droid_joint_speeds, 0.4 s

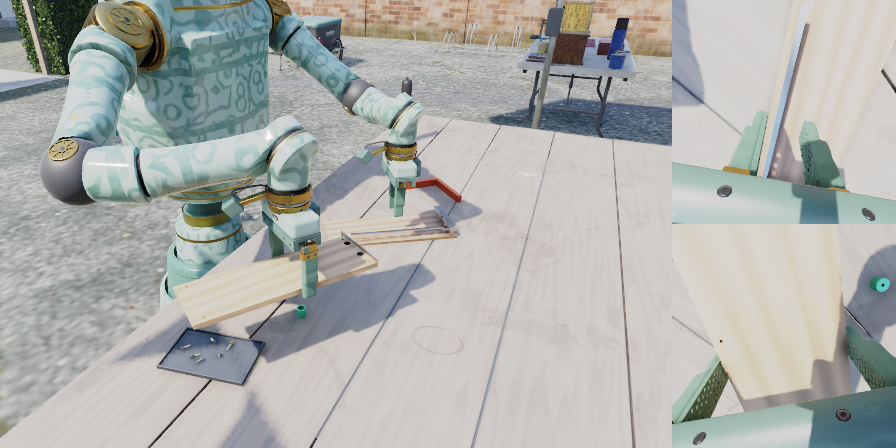R joints 51 54 -48 102 106 -120 21, 465 -330 132, 0 0 -100, -84 55 0, 103. L joints 58 9 -58 77 90 -125 -49, 507 51 86, -1 0 -100, -57 82 0, 31. Torso joints 329. Base. Camera 813 -886 577, -38 79 -48, 90 44 0

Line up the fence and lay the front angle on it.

[0.00, 0.00, 0.00, 0.00, 0.00, 0.00, 0.00, 0.16, -0.08, -0.07, 0.00, -0.32, -0.34, 0.37, -0.40, 0.72, 0.000, 0.000, 0.000, 0.000]
